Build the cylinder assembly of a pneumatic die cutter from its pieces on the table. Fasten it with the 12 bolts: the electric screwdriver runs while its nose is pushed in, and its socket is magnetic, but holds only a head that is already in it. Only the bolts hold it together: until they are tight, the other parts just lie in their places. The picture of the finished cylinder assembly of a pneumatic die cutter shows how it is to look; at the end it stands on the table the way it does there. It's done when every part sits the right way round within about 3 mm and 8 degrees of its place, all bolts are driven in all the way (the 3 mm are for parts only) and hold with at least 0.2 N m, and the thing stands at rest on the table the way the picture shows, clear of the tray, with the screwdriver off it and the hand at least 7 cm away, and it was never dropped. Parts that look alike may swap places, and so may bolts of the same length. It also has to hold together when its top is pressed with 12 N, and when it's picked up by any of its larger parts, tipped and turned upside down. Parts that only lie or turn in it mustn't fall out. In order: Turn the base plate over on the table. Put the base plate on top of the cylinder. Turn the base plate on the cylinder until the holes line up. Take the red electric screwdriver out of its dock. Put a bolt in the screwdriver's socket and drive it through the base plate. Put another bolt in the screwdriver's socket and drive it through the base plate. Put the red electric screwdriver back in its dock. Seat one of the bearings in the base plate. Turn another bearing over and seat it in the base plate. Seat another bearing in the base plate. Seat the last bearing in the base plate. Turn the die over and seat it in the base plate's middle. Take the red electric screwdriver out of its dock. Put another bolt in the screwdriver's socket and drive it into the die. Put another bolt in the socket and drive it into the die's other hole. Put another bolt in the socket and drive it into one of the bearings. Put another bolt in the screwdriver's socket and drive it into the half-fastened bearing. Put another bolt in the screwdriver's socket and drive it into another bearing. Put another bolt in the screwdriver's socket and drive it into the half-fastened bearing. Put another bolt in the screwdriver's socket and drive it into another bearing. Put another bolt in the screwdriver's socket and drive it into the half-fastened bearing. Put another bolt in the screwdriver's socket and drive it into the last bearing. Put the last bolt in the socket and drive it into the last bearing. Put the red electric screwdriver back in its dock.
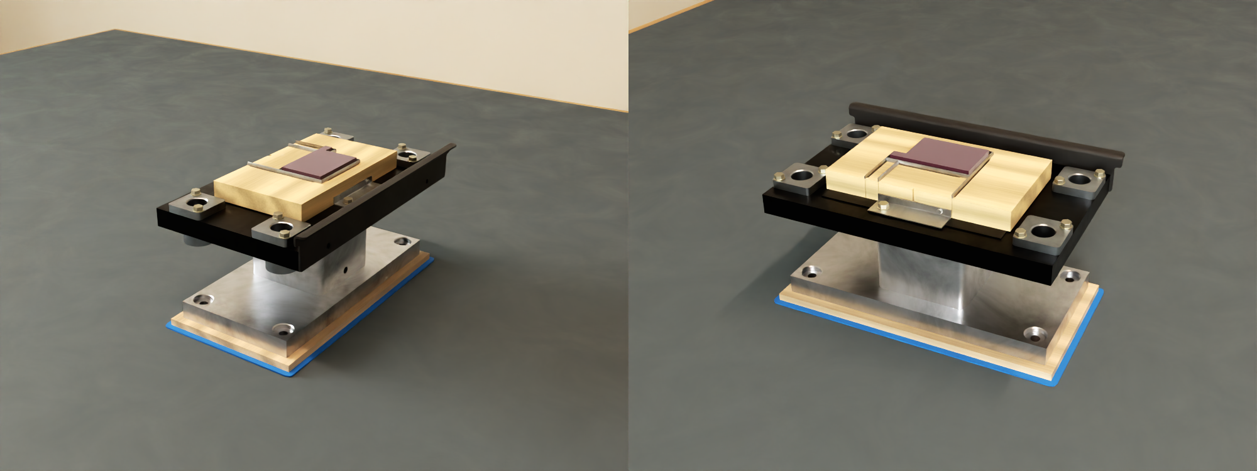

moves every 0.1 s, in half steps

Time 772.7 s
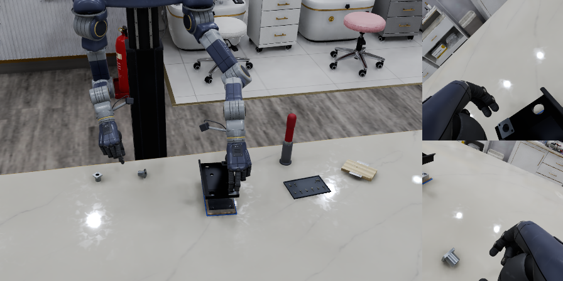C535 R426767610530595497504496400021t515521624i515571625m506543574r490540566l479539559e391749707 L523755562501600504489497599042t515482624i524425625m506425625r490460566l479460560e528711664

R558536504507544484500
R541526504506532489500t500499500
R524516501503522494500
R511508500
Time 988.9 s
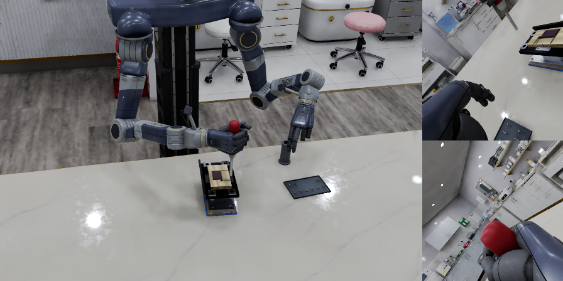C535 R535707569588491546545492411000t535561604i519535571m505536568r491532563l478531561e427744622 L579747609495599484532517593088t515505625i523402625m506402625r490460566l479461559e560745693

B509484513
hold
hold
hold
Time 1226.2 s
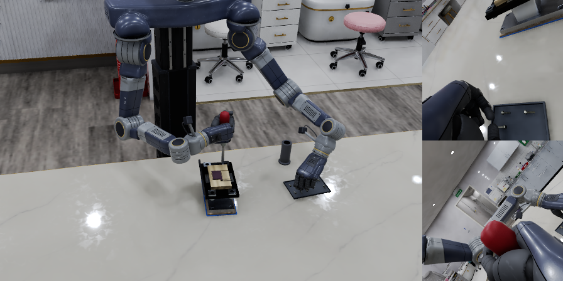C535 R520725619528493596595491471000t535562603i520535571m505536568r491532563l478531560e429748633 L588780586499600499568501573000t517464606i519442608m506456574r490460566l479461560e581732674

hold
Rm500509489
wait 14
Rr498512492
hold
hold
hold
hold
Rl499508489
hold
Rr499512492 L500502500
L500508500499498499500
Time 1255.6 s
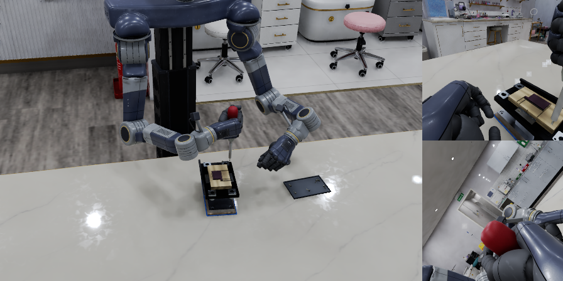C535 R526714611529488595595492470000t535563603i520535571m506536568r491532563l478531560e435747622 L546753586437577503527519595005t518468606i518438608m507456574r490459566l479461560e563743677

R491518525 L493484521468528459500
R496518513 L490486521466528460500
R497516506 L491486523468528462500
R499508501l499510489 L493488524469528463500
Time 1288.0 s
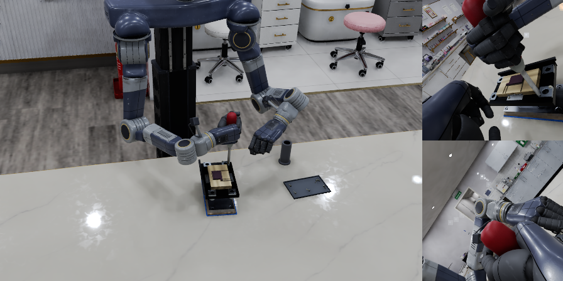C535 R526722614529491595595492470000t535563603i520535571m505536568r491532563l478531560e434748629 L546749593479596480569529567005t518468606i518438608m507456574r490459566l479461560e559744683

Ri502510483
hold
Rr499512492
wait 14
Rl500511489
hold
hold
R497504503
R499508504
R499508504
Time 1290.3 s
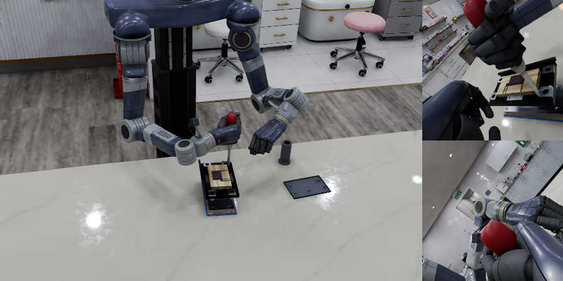C535 R526723614529491595595492470000t535563603i520535571m505536568r491532563l478532560e434748629 L546749593480596480569529567005t518468606i518438608m507456574r490459566l479461560e559744683

R499508504
R500508503
R500510503i501510483
R500510503
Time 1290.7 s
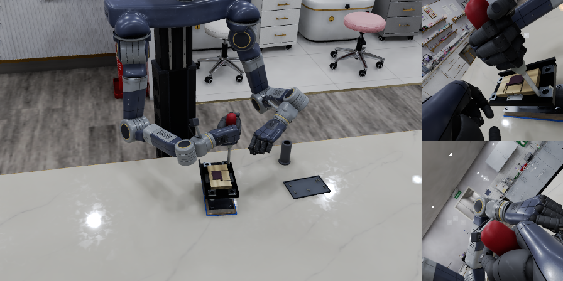C535 R526724615529492595595491470000t535563603i519535571m506536568r491532563l478532560e434748629 L546749593480596480569529567005t518468606i518438608m507456574r490459566l479461560e559744683

R500510503
R500510503
Rl499510488
Ri503510483
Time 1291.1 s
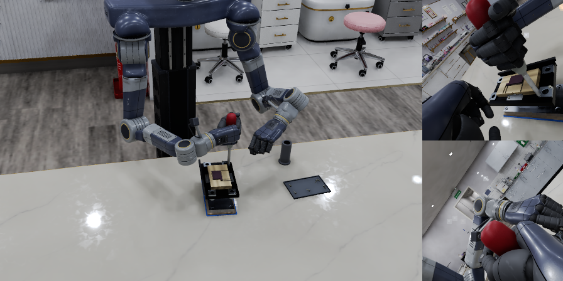C535 R526724615529492595595491470000t535563603i519535571m506536568r491532563l478531560e434748629 L546749593479596480569529567005t518468606i518438608m507456574r490459566l479461560e560744683

hold
hold
Lt500499500i500502500
R499510501 L501502504500496500500t500498499i500503499
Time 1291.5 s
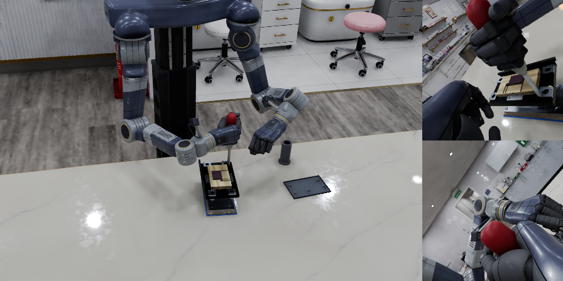C535 R526724615529492595595491470000t535563603i520535571m506536568r491532563l478531560e434748629 L546749593480596480568529567004t518467606i518439608m507456574r490459566l479461560e560744683

L508504509501488501500t500492496i501508496m500500498r500500498l500499498
L518508513506472503500t501486493i502512493m500500497r500500497l500500497
L531512517510456504500t502484492i503514492m500500497r500500497l501500497
L542516523511446506500t502490496i502509496m500500497r500500497l501500497
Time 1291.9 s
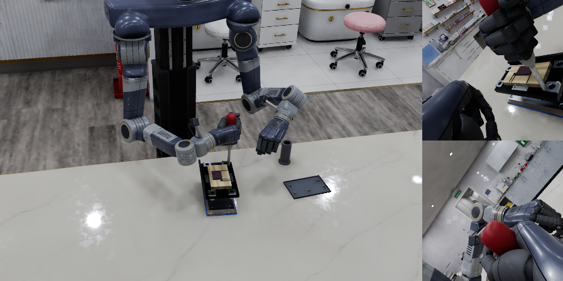C535 R526724615529492595595491470000t535563603i520535571m506536568r491532563l478531560e434748629 L551752596482596480548527583000t518459603i520447604m507456571r490460563l479461557e550747686

L549520524511442506500t500505503i499495504m499500500r500500499l501500500
Rm499509488 L552522524513440504500m500501503r500500502l500500502
R500510500 L554522526514436506500r500499503l500500502
Rr499511491 L555522527514434506500m500500502r500500502l500500502
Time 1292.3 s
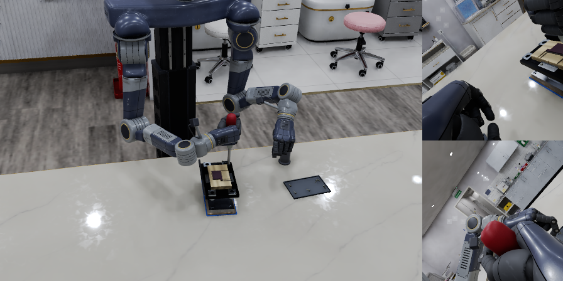C535 R526724615529492595595491470000t535563603i520535571m505536568r491532563l478531560e434748629 L563757601486597482503519598000t518463606i519443607m507457573r490459564l479461558e531749686

Rm500509488 L558520527516432504500m500499502r500500502l500500502
L558520527516432504500
L557522526514434506500
R499512501 L555520524514436506500
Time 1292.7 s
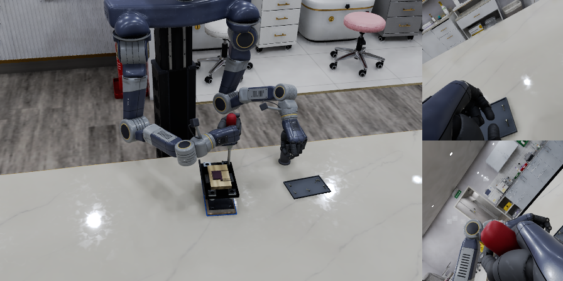C535 R526724615529492595595491470000t535563603i520535571m505536568r491532563l478531560e434748629 L576762607489598486454507589000t518464606i519442608m507456574r490459566l479461560e522748685

L554520523513438504500
L555520521513438504500
Ri502510484 L555522519513436504500
L547524502514434503500
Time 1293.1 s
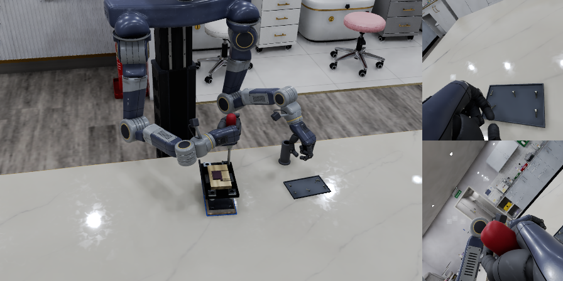C535 R526725615529492595595491470000t535563603i520535571m505536568r491532563l478531560e434748629 L588767611490599491418497557000t518464606i519442608m507456574r490459566l479461560e526749685

Rl500511488 L534524483514432500500e609502513
L521524462511432494500
L511528446509434492500
L502528436507438490500
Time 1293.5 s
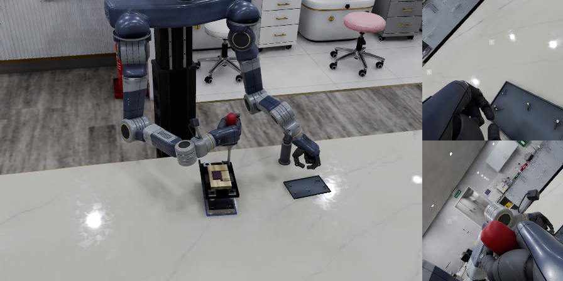C535 R526725615529492595595491470000t535563603i520535571m505536568r491532563l478531560e434748629 L593773602497600497401498511000t518464606i519442608m507456574r490459566l479461560e552747683

L500526441506444492500
Rr498512492 L499524450504454493500
R499510501m500509488 L499524462503466494500
L497522477501478496500
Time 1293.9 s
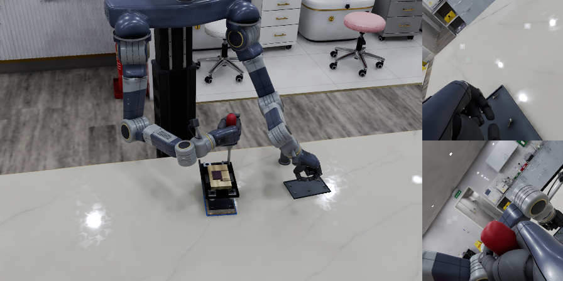C535 R526725615529492595595491470000t535563603i520535571m505536568r491532563l478531560e434748629 L593779593503600501402504480000t518464606i519442608m507456574r490459566l479461560e564741666

L499518490
L500510497
hold
L499500501
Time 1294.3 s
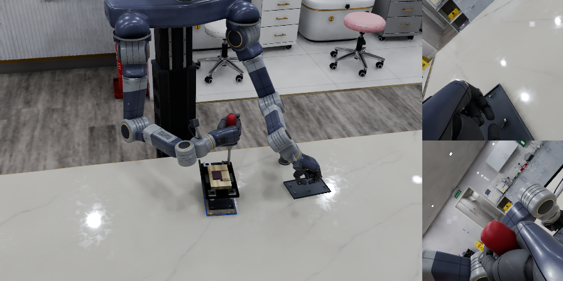C535 R526725615529492595595491470000t535563603i520535571m505536568r491532563l478531560e434748629 L593781592504600501403504478000t518464606i519442608m507456574r490459566l479461560e564740663

R499510501
R499512501m501509488l499510488
hold
hold
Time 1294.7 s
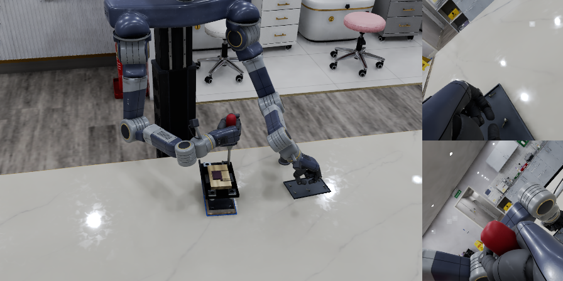C535 R526725615529492595595491471000t535563603i520535571m506536568r491532563l478531560e434748629 L593781592504600501403504478000t518464606i519442608m507456574r490459566l479461560e564740664

hold
Rr499512492
Rm500509488
R500510500
hold
Rl500511488
hold
Rm499509489
hold
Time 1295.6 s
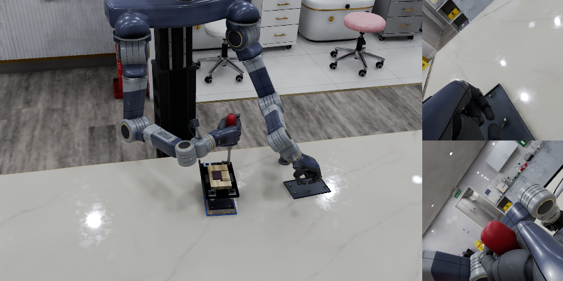C535 R526725615529492595595491470000t535563603i520535571m505536568r491532563l478531560e434748629 L593781592504600501402504478000t518464606i519442608m507456574r490459566l479461560e564740664

hold
hold
hold
hold
hold
hold
hold
hold
Rm500509488
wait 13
Rr498511491
hold
hold
Rl499510489
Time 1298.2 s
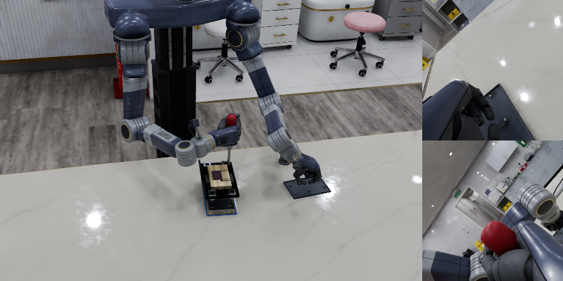C535 R526725615529492595595491470000t535563603i520535571m505536568r490532563l478531560e434748629 L593781592504600501402504478000t518464606i519442608m507456574r490459566l479461560e564740664

hold
Rm501509488
hold
hold
hold
Ri501510483r499512492
Rm500509488
hold
hold
hold
Ri503510484
Rm499509488
hold
Rl500511488
hold
hold
hold
hold
Rm500509488
Rr499511491
hold
Rl499510488
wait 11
Rl500511488
hold
Rr498512492
Rm501509488
hold
hold
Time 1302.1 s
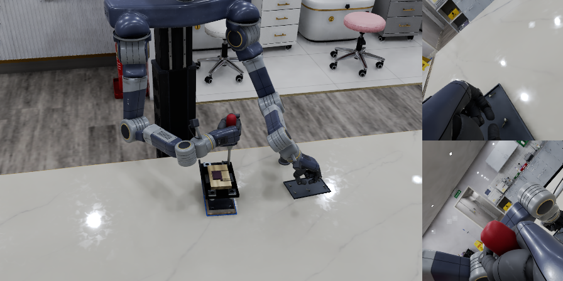C535 R526725615529492595595491470000t535563603i520535571m506536568r491532563l478531560e434748629 L593781592504600501402504478000t518464606i519442608m507456574r490459566l479461560e564740664

hold
Rm500509488
hold
hold
hold
Rr499511492
hold
Rm499509488
hold
Rl499510488
hold
hold
hold
hold
hold
Rm500509488r499511491
hold
hold
hold
Rl500510488
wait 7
Rr499512492
hold
hold
hold
Rm501509488
Rr498511492
hold
Rm500509488 L500498500500498500500
L500496500500494500500
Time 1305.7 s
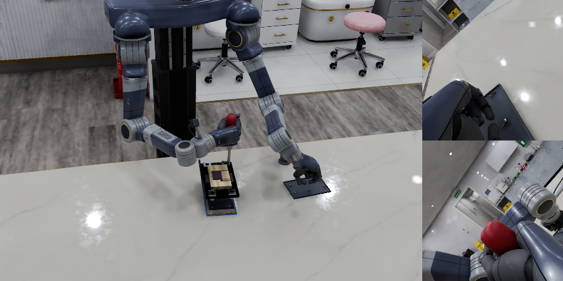C535 R526725615529492595595491470000t535563603i520535571m506536568r491532563l478531560e434748629 L593780592504600501403504477000t518464606i519442608m507456574r490459566l479461560e564740663

L500494500500488500500
L500492500500478500500
L500490500500470500500
L500494500500468500500
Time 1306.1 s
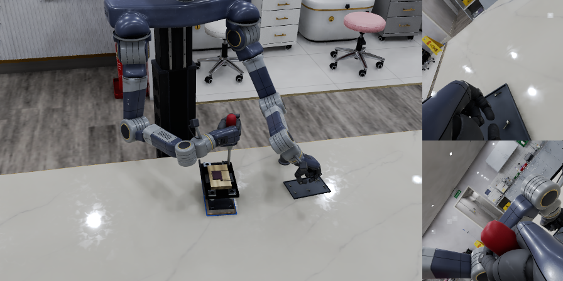C535 R526725615529492595595491470000t535563603i520535571m506536568r491532563l478531560e434748629 L593779592503600502408504460000t518464606i519442608m507456574r490459566l479461560e565738659

L500498500500470500500e509484469
L500504500500478500500
Rm499509488 L500508500500488500500
L500510500
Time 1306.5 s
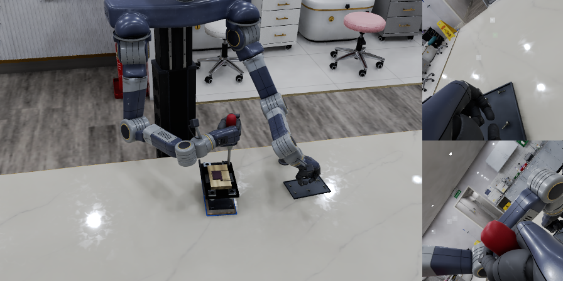C535 R526725615529492595595491470000t535563603i520535571m505536568r491532563l478531560e434748629 L593780592503600502415504448000t518464606i519442608m507456574r490459566l479461560e565736654

L500506500
hold
L499500501
hold
Rm500509488
Ri501510483
Rr499511491 Le508494497
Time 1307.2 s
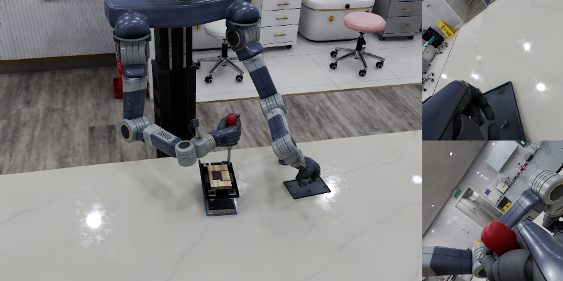C535 R526725615529492595595491470000t535563603i520535571m505536568r491532563l478531560e434748629 L593781591503600502415504448000t518464606i519442608m507456574r490459566l479461560e565736654

Le528484497
Le542474497
Ri503510484 Le547468496
Le547464493
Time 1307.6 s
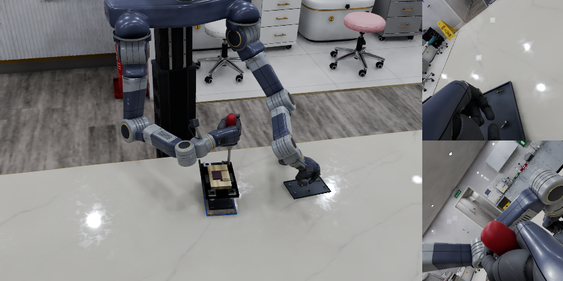C535 R526725615529492595595491470000t535563603i519535571m505536568r491532563l478531560e434748629 L593781591503600502415504448000t518464606i519442608m507456574r490459566l479461560e573731654

Le545462492
R499512501r499512492 Le542458489
Rl500511488 Le540454486
Le538450482
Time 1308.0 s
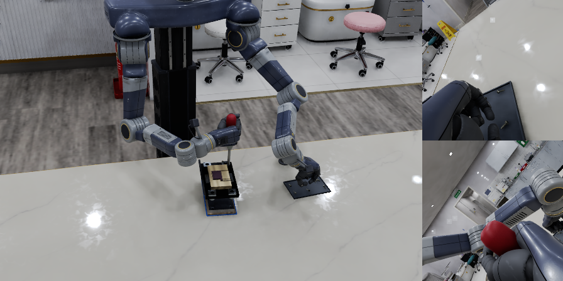C535 R526725615529492595595491470000t535563603i520535571m505536568r491532563l478531560e434748629 L593781592503600502415504448000t518464606i519442608m507456574r490459566l479461560e582722652

Le535446479
Rm500509488 Le531444477
Le527442476
Le521442473
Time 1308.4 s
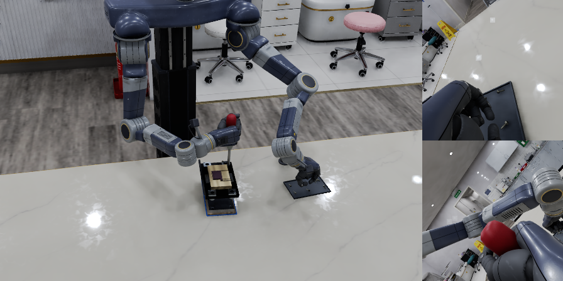C535 R526725615529493595595491470000t535563603i520535571m505536568r491532563l478531560e434748629 L593781592503600502415504448000t518464606i519442608m507456574r490459566l479461560e589710648

Le516440470
Le511440469
Le506458477
hold
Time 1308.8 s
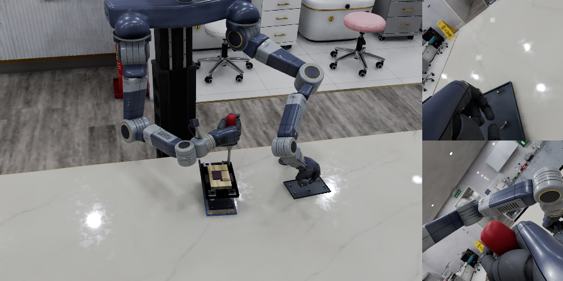C535 R526725615529493595595491470000t535563603i520535571m505536568r491532563l478531560e434749629 L593781592503600502415504448000t518464606i519442608m507456574r490459566l479461560e592699642

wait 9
Rr498511491
Rl499510488
hold
hold
hold
hold
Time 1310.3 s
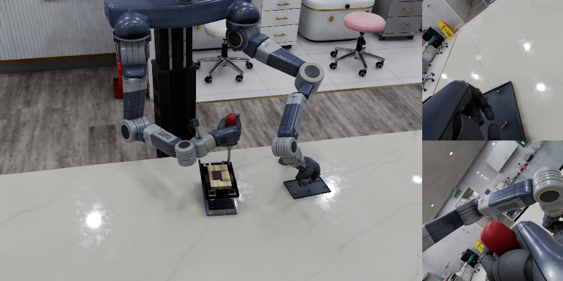C535 R526725615529493595595491470000t535563603i520535571m505536568r491532563l478531560e434748629 L593781592503600502415504448000t518464606i519442608m507456574r490459566l479461560e592699642

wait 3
Rr499512492
L500506500500498500500
L500510500
L499512501500498500500
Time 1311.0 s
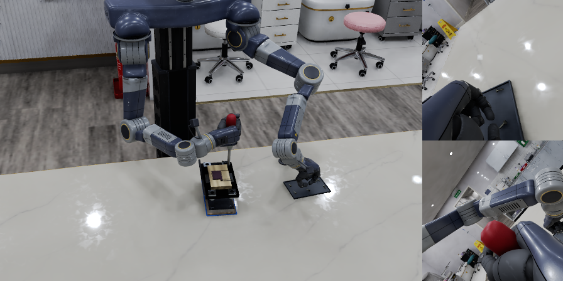C535 R526725615529493595595491470000t535563603i520535571m505536568r491532563l478531560e434748629 L593782592503600502415504447000t518464606i519442608m507456574r490459566l479461560e592699642

L499510501500498500500
L499510501500496500500
L499510501
Rl500511488 L499512501500498500500
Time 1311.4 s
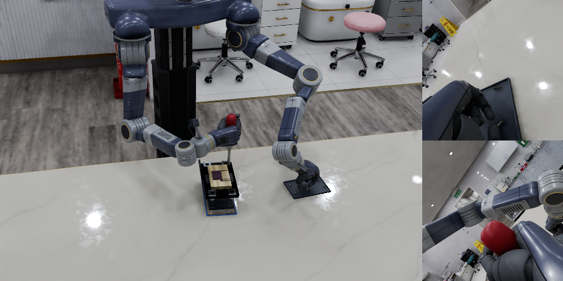C535 R526725615529493595595491470000t535563603i520535571m505536568r491532563l478531560e434748629 L593785592503600502416504445000t518464606i519442608m507456574r490459566l479461560e591701642

L499510501500498500500
L500508500
L500508500500498500500
L499506499
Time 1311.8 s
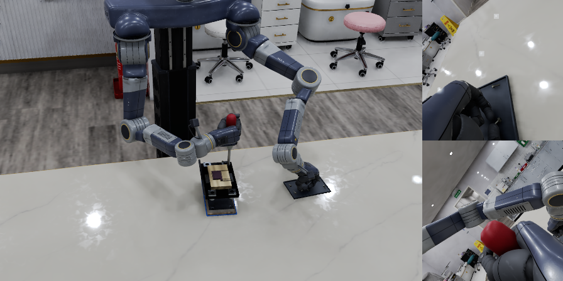C535 R526725615529493595595491470000t535563603i520535571m505536568r491532563l478531560e434748629 L593787592503600503417504444000t518464606i519442608m507456574r490459566l479461560e590702641

L499504499
L500504497
L499506499
L499506499
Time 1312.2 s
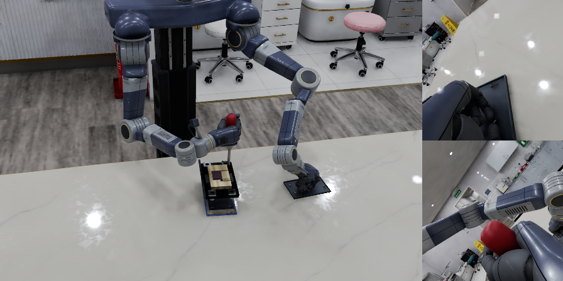C535 R526725615529493595595491470000t535563603i520535571m505536568r491532563l478531560e434748629 L594788591503600502417504444000t518464606i519442607m507456574r490459566l479461560e589703641

L500500500t500501501
L499498501
Li499499501
hold
Lt499501501
Rl499510488
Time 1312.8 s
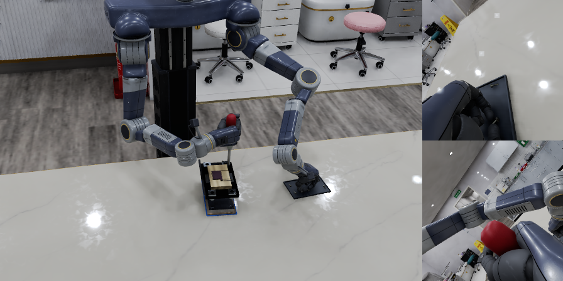C535 R526725615529493595595491470000t535563603i520535571m505536568r491532563l478531560e434748629 L594787591503600502417504444000t517465607i518442608m507456574r490459566l479461560e589703641

hold
hold
hold
Rr498511491
hold
hold
hold
Lt500499500
hold
hold
Rl500511488 Li500500499
Lt500501500
hold
Rr499512492 Li500500501
Li500500501
Ri503510484
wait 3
Ri502510484
L499500499
L499504499
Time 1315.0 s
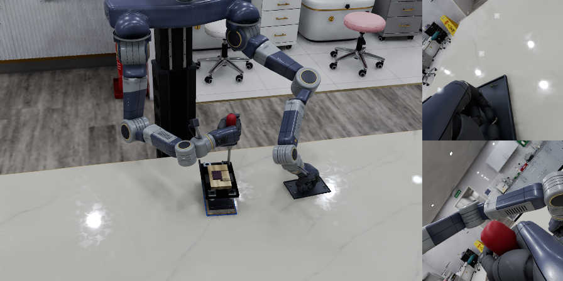C535 R526725615529493595595491470000t535562603i520535571m505536568r491532563l478531560e434748629 L594787591503600502417504444000t517464606i518442608m507456574r490459566l479461560e589703641

L499506499
L499506499
hold
Lt501500501
Rl499510488 Lt501498501i500503501
Lt500496501i500504501
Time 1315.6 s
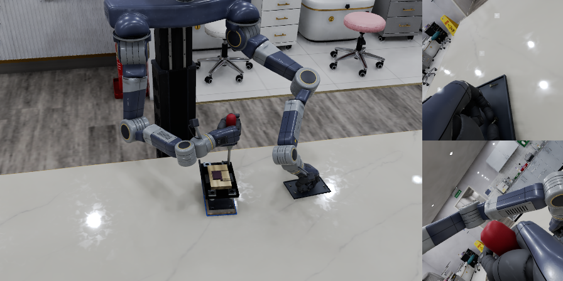C535 R526725615529493595595491470000t535562603i520535571m505536568r491532563l478531560e434748629 L594788591503600502417504444000t517463606i519442607m507456574r490459566l479461560e589703640

Li500504501
Lt500497500i500504500
Ri501510484 Lt500497500i500504500
Lt500502500i500500501
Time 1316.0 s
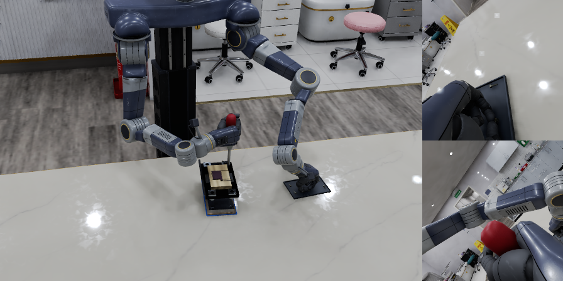C535 R526725615529493595595491470000t535562603i520535571m505536568r491532563l478531560e434748629 L594788591503600502417504444000t517460606i519446608m507456574r490459566l479461560e589703640

Lt501499499i501502499m500500499r500500499l500500499
Lt501497498i501504498m500500497r500500497l500500497
Lt501495498i501504498l501500497
Rl500510488 Lm500500497r500500497
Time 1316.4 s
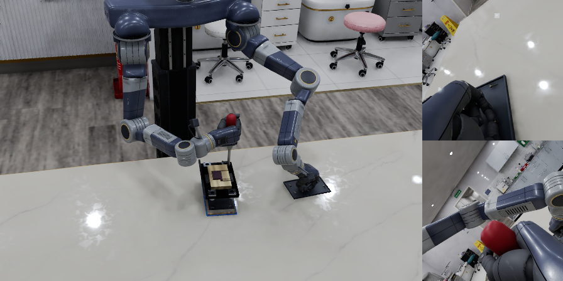C535 R526725615529493595595491470000t535563603i519536571m505536568r491532563l478531560e434748629 L594788591503600502417504444000t518460606i520447607m507456572r490459563l479461557e589703640

Ri503510484 L497504500m500500497r500500497l501499497
Rr499511491 L497500500m500500497
L497496500m500500497r500500497l500500498
L499492501m500500497r500500497l500500498
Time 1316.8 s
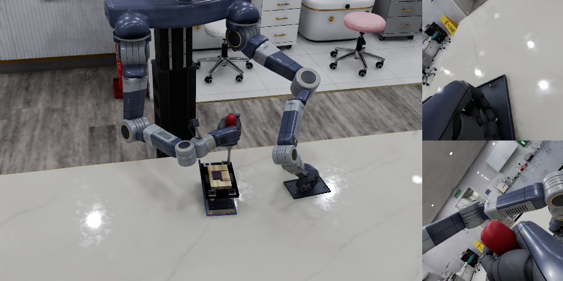C535 R526725615529493595595491470000t535563603i520535571m505536568r491532563l478531560e434748629 L593787591503600502417504444000t518459606i520447607m507456568r490460560l479460554e589703640

L499488501t500498499m500500497l500500498
L500484500i500504498m500500497r500499498l500499499
L501486501t500497498m500499498l500499499
L501492501i500505498m500499498
